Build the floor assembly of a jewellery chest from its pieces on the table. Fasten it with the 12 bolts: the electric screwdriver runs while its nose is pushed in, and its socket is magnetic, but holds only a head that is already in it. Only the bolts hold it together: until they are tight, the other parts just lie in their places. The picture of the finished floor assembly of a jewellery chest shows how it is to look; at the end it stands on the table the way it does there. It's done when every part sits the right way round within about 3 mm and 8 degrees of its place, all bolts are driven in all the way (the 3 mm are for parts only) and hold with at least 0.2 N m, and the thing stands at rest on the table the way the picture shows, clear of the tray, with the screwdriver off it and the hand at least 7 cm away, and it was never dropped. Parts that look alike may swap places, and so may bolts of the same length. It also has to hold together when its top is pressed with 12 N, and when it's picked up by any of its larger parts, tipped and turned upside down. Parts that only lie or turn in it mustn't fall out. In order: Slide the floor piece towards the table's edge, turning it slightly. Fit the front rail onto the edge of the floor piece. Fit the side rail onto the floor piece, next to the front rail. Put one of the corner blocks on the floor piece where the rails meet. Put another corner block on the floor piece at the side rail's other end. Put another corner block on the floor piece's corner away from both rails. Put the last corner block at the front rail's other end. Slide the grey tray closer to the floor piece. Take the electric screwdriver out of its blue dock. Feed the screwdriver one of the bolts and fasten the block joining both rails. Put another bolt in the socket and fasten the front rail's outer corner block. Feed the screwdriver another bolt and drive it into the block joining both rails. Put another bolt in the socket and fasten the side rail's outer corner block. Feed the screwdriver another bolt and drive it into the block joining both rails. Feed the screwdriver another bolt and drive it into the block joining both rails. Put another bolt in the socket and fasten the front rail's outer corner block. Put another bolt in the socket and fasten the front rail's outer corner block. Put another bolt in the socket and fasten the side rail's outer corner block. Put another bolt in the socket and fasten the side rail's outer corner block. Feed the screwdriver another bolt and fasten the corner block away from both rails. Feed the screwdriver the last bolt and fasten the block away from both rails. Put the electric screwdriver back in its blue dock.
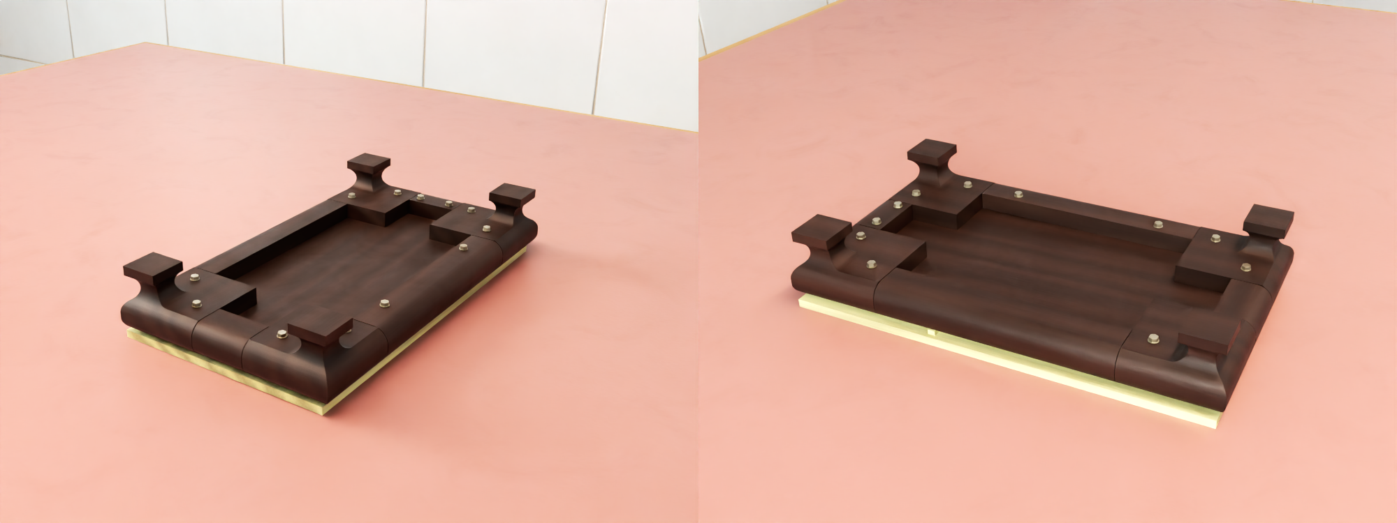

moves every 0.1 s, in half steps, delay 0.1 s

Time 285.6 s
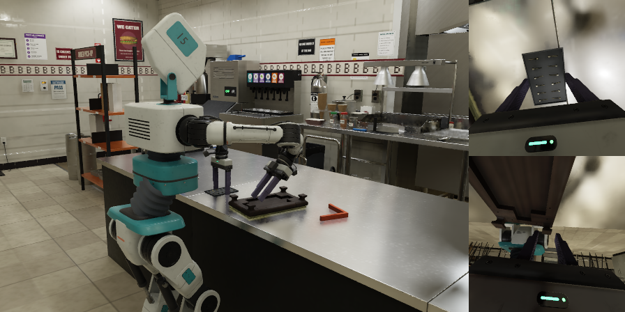C513 R526639648439571464550499413044e553565603 L487659737500600500441500581096e418574762

hold
hold
hold
hold
hold
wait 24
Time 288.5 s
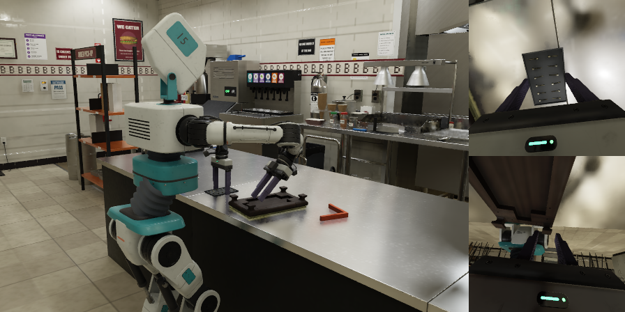C513 R526639648439571464550499413044e553565603 L487659737500600500441500581096e418574762

hold
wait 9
R500496500503498499500 L500502500501500498518
R503484504505496494500
R506466510510492489500
R510448515516486483500 L500502500500500500500
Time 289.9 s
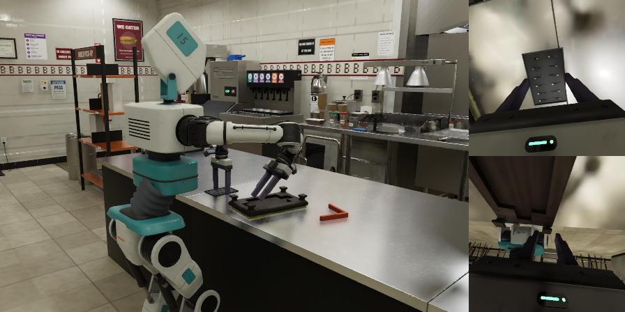C513 R527637648441573465551500414044e553564603 L487659737500600500441500581096e418574762

R511436517521482477500 L498500499
R513426523525482475500 L497494501
R514420525525480475500 L497484501
R516416526525478475500 L500470500500498500500
R516416526525480475500e489448483 L500458500500494500500
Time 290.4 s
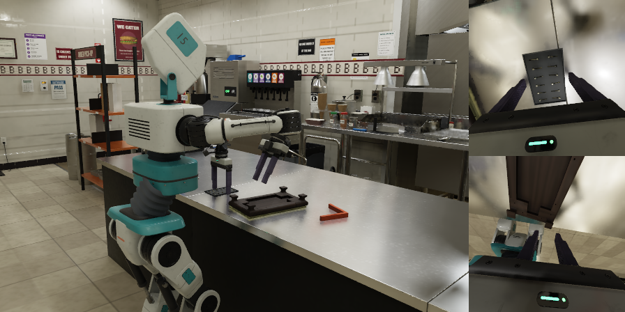C513 R530619653463589474565504424044e552552597 L487657737500600500441500581114e417574762

R516416526525480475500 L497452501500486500500e493474505
R514420525525480475500 L495450502500476500500
R513426523524480476500 L492452503500464500500
R511434522520482479500 L490460502500456500500
R509448518516488483500 L487462502500452500500
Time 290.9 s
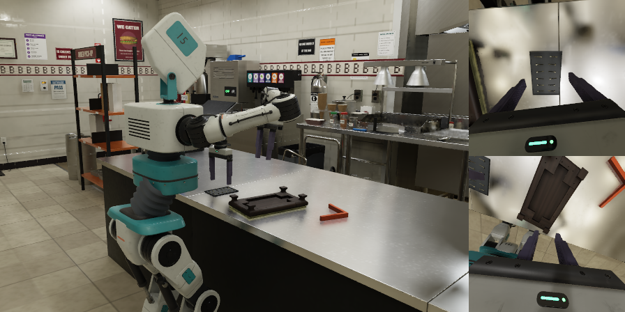C513 R534597660491599492579503439044e549539592 L486645737501600501427500569114e415568763

R505464512510492489500 L488462505500448500500
R503482504505496496500 L486464504499448502500
R500496500503498499500 L487464502499448502500
L487466502500446500500
L487466500500446500500
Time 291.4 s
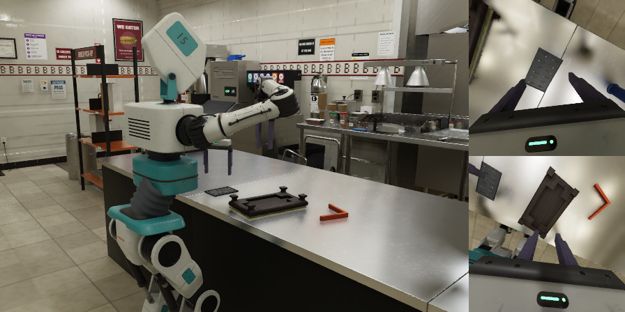C513 R536589663500600501584500445044e548536590 L482634738500600501404500526114e411564765

L486464501500448500500e487478502
L487462502500448500500
R500500500 L487464502499448502500
L487464502499448502500
L487462502500448500500
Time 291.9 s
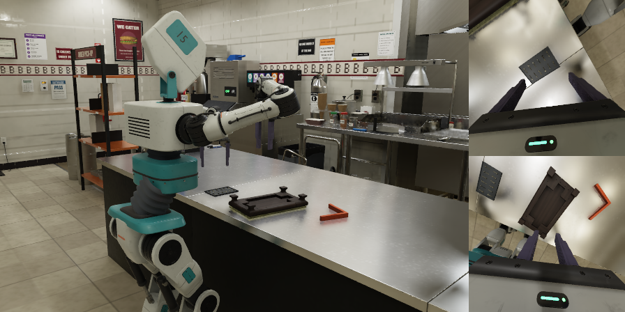C513 R535589663500600501584501445044e548535590 L478624739500600501403500476114e408559765

L485462503500448500500
L485464503500446500500
L487464502500446500500
L488464501500448500500e488476498
L487464502499448502500
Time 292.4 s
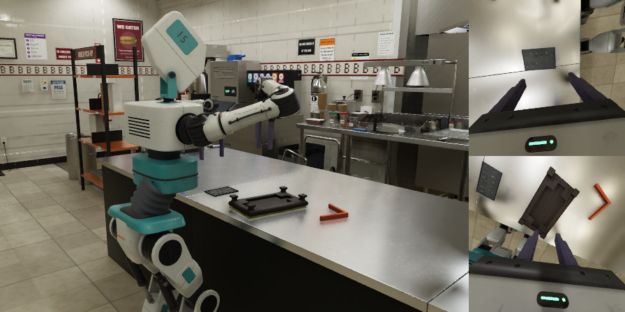C513 R535589663500600501584501445044e548535590 L474614740500600500427500431114e404555766

L487464502499448502500
L487462502500448500500
L486464501500448500500
L487462502500446500500
L487464502500446500500
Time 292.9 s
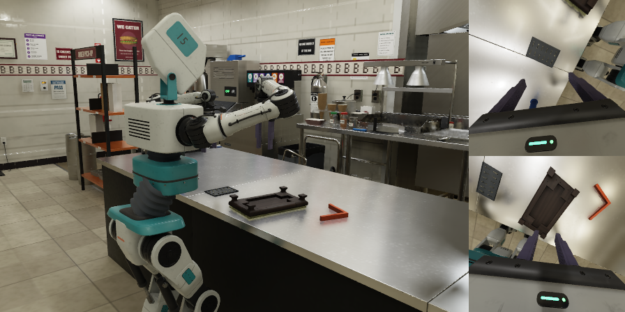C513 R535589663500600501584501445044e548536590 L471604740500600500469500405114e401549765

L487464502500448500500
L487464502499448502500e489476494
L487464502499448502500
L487468502500452500500
L490472502500458500500
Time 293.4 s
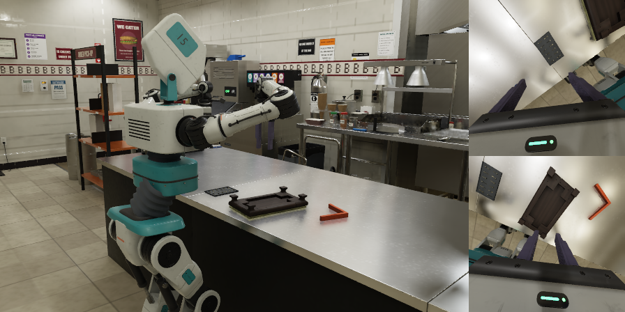C513 R535589663500600501584501445044e548537590 L467594741499600499520499402114e398543764

L493478501502468501500
L497484501502478501500
hold
hold
hold
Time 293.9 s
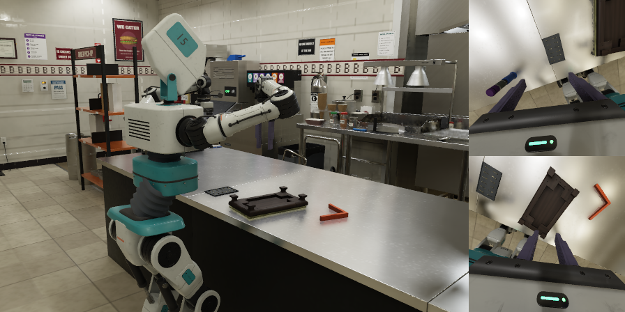C513 R535589663500600501584501445044e548537590 L466588741500600500545500411114e397541763

L498500499
hold
E506500
E526500
E553500
